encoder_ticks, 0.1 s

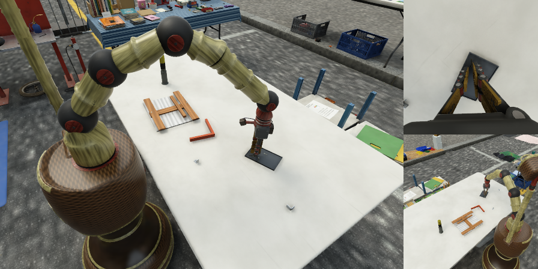R joints 24 41 16 76 0 47 16, 662 -277 38, -1 0 -100, 63 77 0, 11. Torso joints 146. Base. Camera 77 -776 814, 38 63 -68, 86 -52 -1
2318,2512,2235,2913,2049,2581,2225,11,146,0,0,2048

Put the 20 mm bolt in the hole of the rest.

2316,2512,2239,2916,2049,2569,2221,11,146,0,0,2048
